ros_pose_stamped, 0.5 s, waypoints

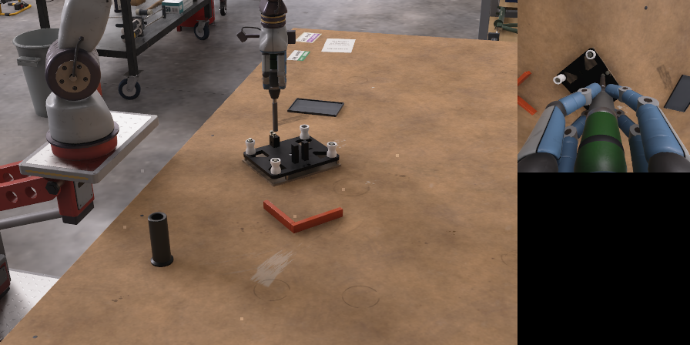R 710 246 205, 0 0 -100, -23 97 0, 5, tips 21 -11 145, 18 10 145, -18 4 145, -18 -7 146. Base. Camera 1271 -1524 928, -29 84 -46, 95 31 -4
pose: {position: {x: 0.7097, y: 0.2464, z: 0.2054}, orientation: {x: 0.116, y: -0.993, z: -0.001, w: 0.000}}
gripper: {position: 0.0049}
thumb: {thumb_x: 0.0209, thumb_y: -0.0108, thumb_z: 0.1447}
index: {index_x: 0.0184, index_y: 0.0101, index_z: 0.1454}
middle: {middle_x: -0.0184, middle_y: 0.0038, middle_z: 0.1453}
ring: {ring_x: -0.0184, ring_y: -0.0070, ring_z: 0.1456}
base: {forward: 0.0000, left: 0.0000, turn_left: 0.000}

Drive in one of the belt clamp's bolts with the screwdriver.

pose: {position: {x: 0.7061, y: 0.2465, z: 0.1986}, orientation: {x: 0.116, y: -0.993, z: 0.000, w: 0.002}}
gripper: {position: 0.0000}
thumb: {thumb_x: 0.0186, thumb_y: 0.0108, thumb_z: 0.1323}
index: {index_x: 0.0184, index_y: -0.0234, index_z: 0.1237}
middle: {middle_x: -0.0184, middle_y: -0.0275, middle_z: 0.1221}
ring: {ring_x: -0.0184, ring_y: 0.0255, ring_z: 0.1237}
